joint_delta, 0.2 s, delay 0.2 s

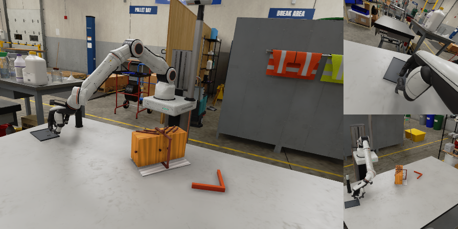R joints 5 58 75 136 -61 -25, 773 -221 34, 25 -13 -96, -13 -99 10, 0, tips 24 53 154, 26 81 157, 9 62 105, -14 57 94, -30 55 84. Torso joints 532. Base. Camera 1247 837 503, -81 -51 -30, -56 82 10

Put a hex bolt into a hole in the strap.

R538528445628463487501t500500500i500500500m500500499r500500500l500500500 B500500500
